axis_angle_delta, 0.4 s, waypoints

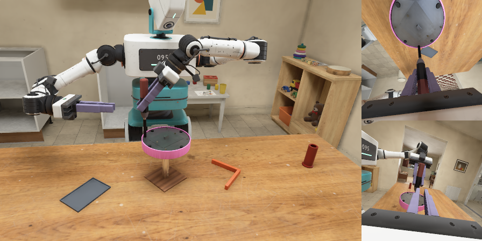R 441 -208 308, 17 99 -1, 98 -17 10, 15. L 439 -104 313, 1 -63 -78, 100 0 1, 28. Base. Camera 1258 -123 655, -88 17 -44, 17 98 4

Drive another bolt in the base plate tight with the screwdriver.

right position: 0.0 0.0 0.0; rotation: 0.05 1.00 -0.01 0.4
left position: -0.1 -0.1 -0.6; rotation: 0.11 0.93 0.35 0.7; gripper: 1.9
base: 0.0 0.0 0.0
